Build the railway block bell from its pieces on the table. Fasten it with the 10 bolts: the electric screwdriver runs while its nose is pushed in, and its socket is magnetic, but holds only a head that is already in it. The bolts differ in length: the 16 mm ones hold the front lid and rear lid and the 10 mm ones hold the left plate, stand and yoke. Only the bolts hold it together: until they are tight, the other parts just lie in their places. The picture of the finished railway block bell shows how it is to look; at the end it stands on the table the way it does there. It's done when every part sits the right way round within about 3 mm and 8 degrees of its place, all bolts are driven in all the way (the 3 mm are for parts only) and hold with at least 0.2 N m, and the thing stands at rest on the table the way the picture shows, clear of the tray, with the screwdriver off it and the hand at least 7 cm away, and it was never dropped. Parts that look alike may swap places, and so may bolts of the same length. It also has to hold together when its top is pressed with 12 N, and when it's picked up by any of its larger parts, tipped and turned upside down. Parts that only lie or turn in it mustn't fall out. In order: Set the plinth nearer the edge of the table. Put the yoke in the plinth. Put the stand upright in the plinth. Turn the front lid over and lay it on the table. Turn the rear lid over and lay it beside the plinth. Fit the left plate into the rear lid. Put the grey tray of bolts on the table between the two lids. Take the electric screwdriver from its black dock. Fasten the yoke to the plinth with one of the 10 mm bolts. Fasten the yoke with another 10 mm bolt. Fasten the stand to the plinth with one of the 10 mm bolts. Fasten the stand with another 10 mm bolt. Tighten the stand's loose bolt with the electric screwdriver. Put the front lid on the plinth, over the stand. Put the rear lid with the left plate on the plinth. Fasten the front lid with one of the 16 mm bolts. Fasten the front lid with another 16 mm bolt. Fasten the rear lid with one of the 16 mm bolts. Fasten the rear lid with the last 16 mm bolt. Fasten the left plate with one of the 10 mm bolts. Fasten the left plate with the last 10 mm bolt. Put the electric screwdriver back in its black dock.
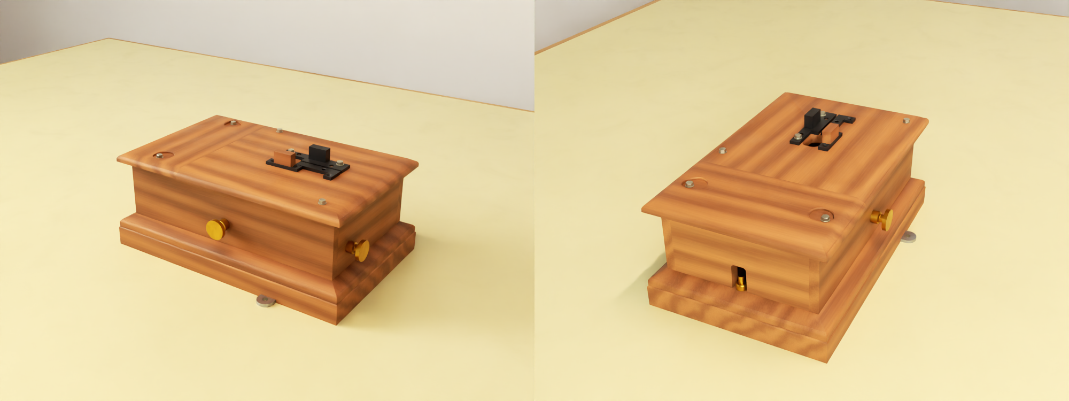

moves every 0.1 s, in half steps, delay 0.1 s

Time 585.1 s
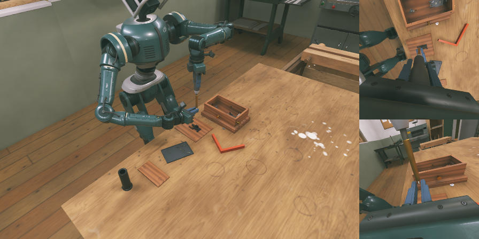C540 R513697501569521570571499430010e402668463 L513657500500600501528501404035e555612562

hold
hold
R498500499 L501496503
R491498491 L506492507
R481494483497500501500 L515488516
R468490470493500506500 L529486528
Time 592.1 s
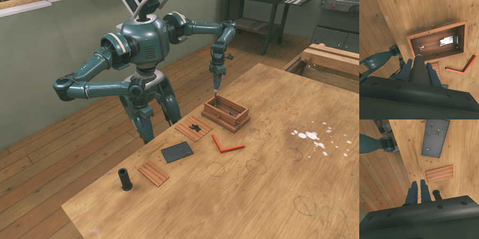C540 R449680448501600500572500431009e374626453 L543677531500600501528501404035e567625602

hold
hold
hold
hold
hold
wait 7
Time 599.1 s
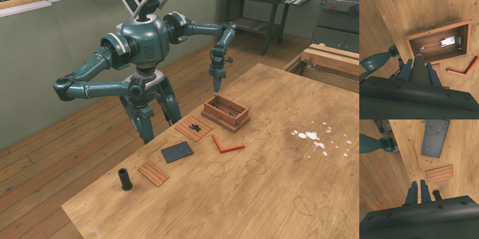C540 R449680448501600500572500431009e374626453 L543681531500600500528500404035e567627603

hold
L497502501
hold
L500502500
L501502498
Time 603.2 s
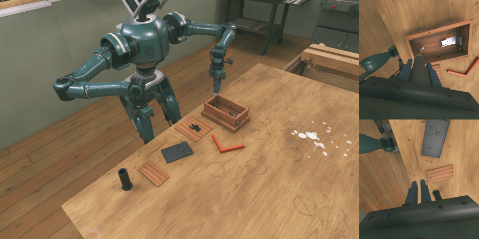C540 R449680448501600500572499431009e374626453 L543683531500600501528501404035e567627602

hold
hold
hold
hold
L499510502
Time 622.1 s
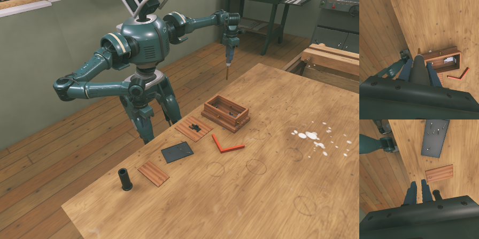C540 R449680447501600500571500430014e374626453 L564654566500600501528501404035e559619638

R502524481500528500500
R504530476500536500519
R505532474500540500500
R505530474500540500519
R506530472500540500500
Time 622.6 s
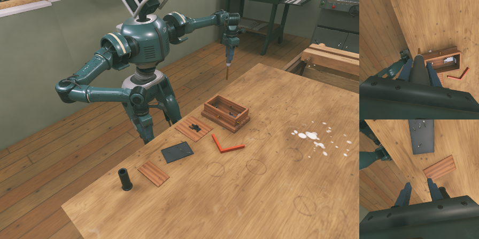C540 R450687442501600500548500412046e376628452 L565654566500600501528501404035e559619638

R506532472500540500516
R506532472500542500500
R507536470500546500513
R508540464498552499500
R509544460498558499507
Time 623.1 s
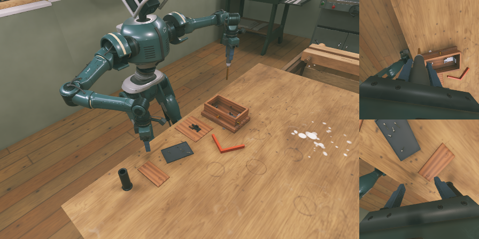C540 R452696434500600501510501401077e379632451 L564654566500600501528501404035e559619638

R510546458500560500500
R510548458500562500500
R508548458498562499500
R507546459498560499500
R506544463498554499500
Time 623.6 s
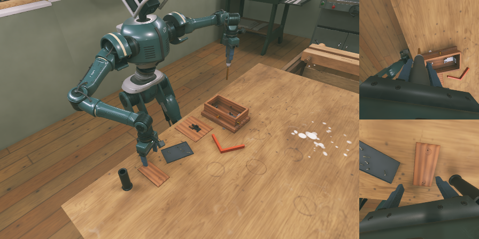C540 R455708423501600500456500410083e386637450 L565654566500600501528501404035e559619638

R504546471500544500500
R505546480500528500500e521514498
R502540490498514499500
R500528496
R500518500
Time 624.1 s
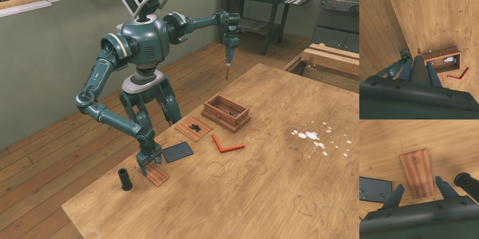C540 R456719417501600499432500427083e391642450 L565654566500600501528501404035e559619638

R500508500500500500500
hold
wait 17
R500502500
R500508500
R500516500
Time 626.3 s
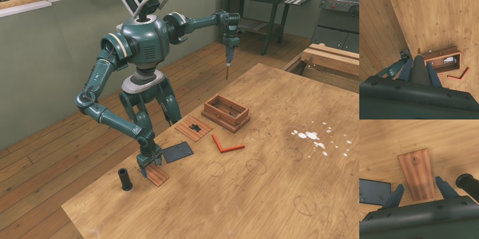C540 R456721417501600499432500427083e392643450 L564654566500600501528501404035e559619638

R499524502
R499526502
R498522499
R500514500
R500506500
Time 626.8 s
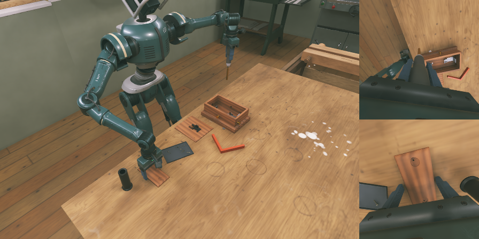C540 R456726418501600500432500427083e393645451 L564654566500600501528501404035e559619638

hold
R498500499500500500460
R498500499500500500460
R500500500500500500460
R500500500500500500490
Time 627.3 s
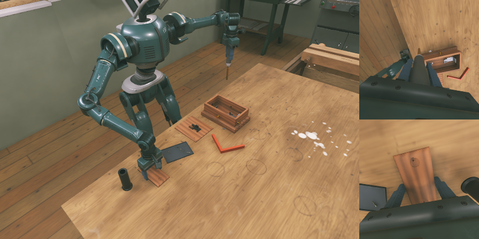C540 R456727418501600499432500427075e393645451 L564654566500600501528501404035e559619638

R500500500500500500490
R500500500500500500490
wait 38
R500490500
R501478503
R507460510500494500500
R514450522500486500500
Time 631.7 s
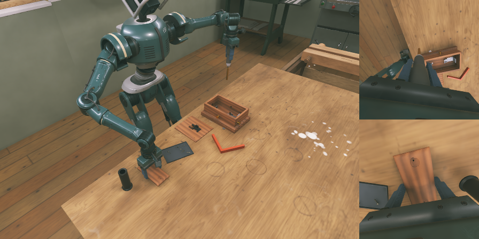C540 R456724418501600499432500427074e393645450 L565654566500600501528501404035e559619638

R523452537500476500500
R532462552502468501500
R542468567502458501500
R550468578500450500500
R553468586500444500500
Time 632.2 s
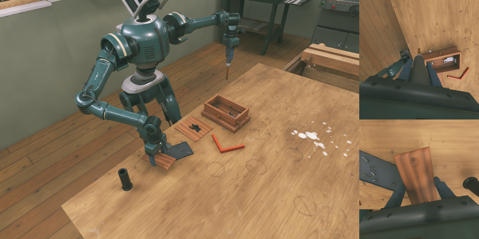C540 R464713431501600500456500410074e392642449 L564654566500600501528501404035e559619638

R554468588502442501500
R556466589503444499500
R558466590501444498500
R558466590500442500500
R558466590500442500500e570498496
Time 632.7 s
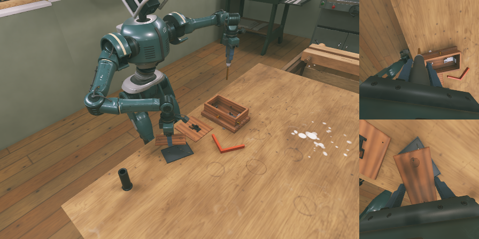C540 R480703457501600500512500401074e406643448 L564654566500600501528501404035e559619638

R558466590502444501500
R554468588502444501500
R551470582500448500500
R545474571501454498500
R537478559501462498500
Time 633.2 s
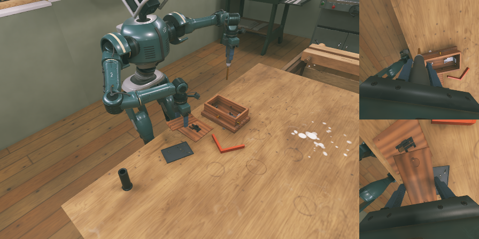C540 R493696477501600500554500416074e421642449 L565654566500600501528501404035e559619638

R530482546501472498500
R520486533502480501500
R512492521502488501500
R507496510500494500500
hold
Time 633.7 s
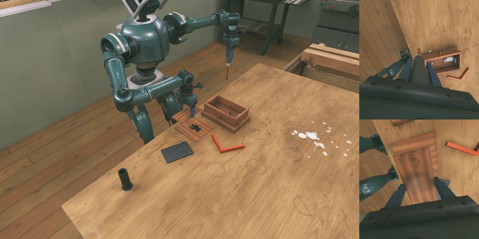C540 R499692487501600502570501429074e432642451 L565654566500600501528501404035e559619638

hold
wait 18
B500503500
B500508500
R499500502 B500514500
B500519500
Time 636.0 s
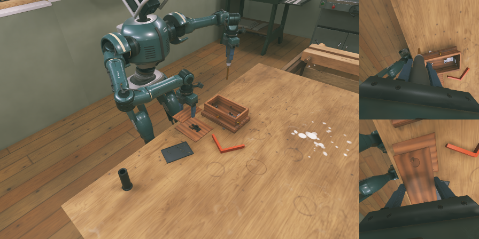C540 R500692487501600501571500429074e434641452 L565654567500600501528501404035e560619639

B499523500
B499526500
B500530500
B500533500
B500535500
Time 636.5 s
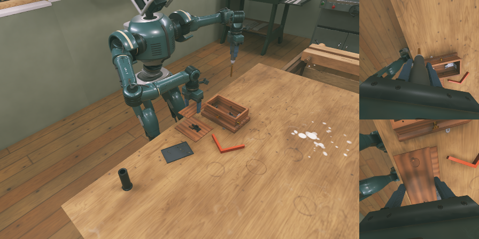C540 R508692497501600501571500429074e442642461 L574654576500600501528501404035e569619648

B499536500
B499538500
B499539500
B500538500
B500537500
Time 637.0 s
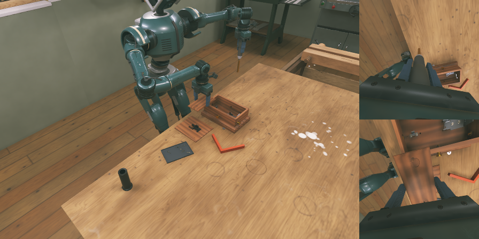C540 R522692511501600501571500429074e456642475 L587654590500600501528501404035e582619662

B499536500
B499534500
B500531500
B500528500
B500524500
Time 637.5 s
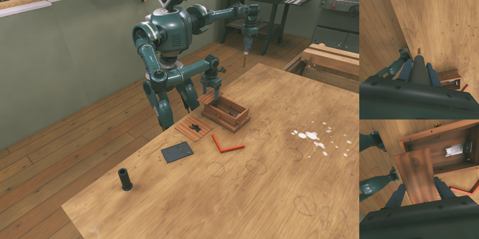C540 R536692526501600501571500429074e470641491 L601654605500600501528501404035e597619678

B499520500
B499515500
B500510500
B500506500
hold
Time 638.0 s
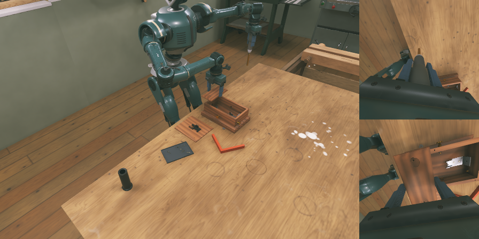C540 R541692532501600501571500429074e475641496 L607654611500600500528501404035e602619683

hold
hold
hold
hold
hold
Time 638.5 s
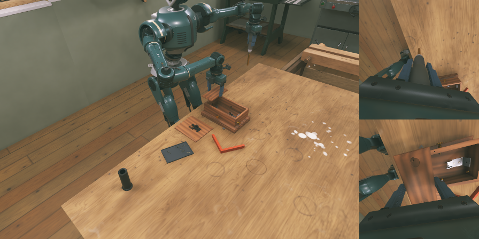C540 R542692532501600501571500429074e475642496 L607654611500600501528501404035e602619683

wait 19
R500500500
R500508500
R500520500
R499534502501500503500
R500542500
R500538500
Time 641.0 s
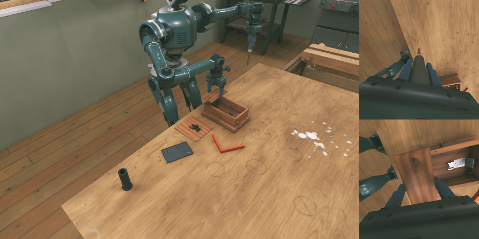C540 R542696532500600502571501429074e475643497 L607654611500600501528501404035e602619683

R500526500
hold
hold
hold
R500500500
hold
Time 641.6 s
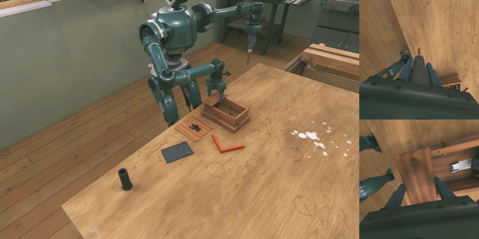C540 R542702532500600502571501429074e475646498 L607654611500600501528501404035e602619683

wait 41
R500502500
R500508500
R500512500
R500510500
R500508500
R500506500
